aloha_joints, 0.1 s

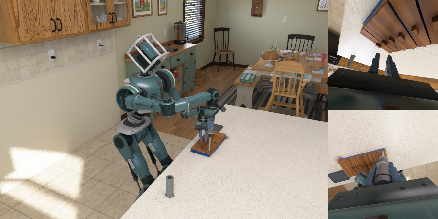R joints 94 12 -86 72 -87 96 64, 521 -25 224, 0 0 -100, -6 -100 0, 32. L joints 26 18 -34 109 45 -78 -11, 466 12 89, 32 -60 -74, 84 54 -8, 20. Torso joints 360. Base. Camera 1035 -1514 985, -45 80 -39, 87 49 0
[0.448, 0.315, -0.589, 1.907, 0.792, -1.356, -0.184, 0.18, 1.646, 0.214, -1.498, 1.262, -1.522, 1.676, 1.111, 0.29, 0.360, 0.000, 0.000, 0.000]

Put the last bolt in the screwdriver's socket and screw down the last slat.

[0.509, 0.355, -0.708, 1.938, 0.713, -1.346, -0.360, 0.15, 1.648, 0.214, -1.497, 1.262, -1.521, 1.678, 1.113, 0.00, 0.360, 0.000, 0.000, 0.000]
